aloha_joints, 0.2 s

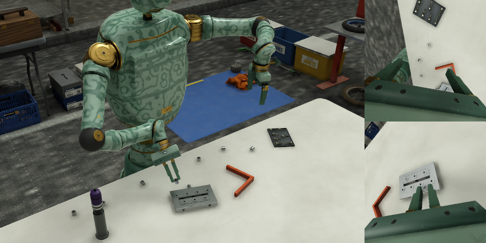R joints 51 39 -103 121 30 -110 -12, 384 -169 77, 69 -14 -71, -46 -84 -29, 15. L joints 90 58 -83 114 133 -118 -20, 410 271 291, -8 0 -100, 90 -44 -7, 110. Torso joints 376. Base. Camera 1321 -991 1132, -62 57 -54, 68 73 -1
[1.576, 1.017, -1.455, 1.993, 2.313, -2.061, -0.351, 1.00, 0.889, 0.686, -1.790, 2.120, 0.531, -1.921, -0.202, 0.14, 0.376, 0.000, 0.000, 0.000]

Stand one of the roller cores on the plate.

[1.576, 1.018, -1.455, 1.993, 2.313, -2.060, -0.352, 1.00, 0.927, 0.635, -1.836, 2.024, 0.580, -1.997, -0.376, 0.00, 0.376, 0.000, 0.000, 0.000]
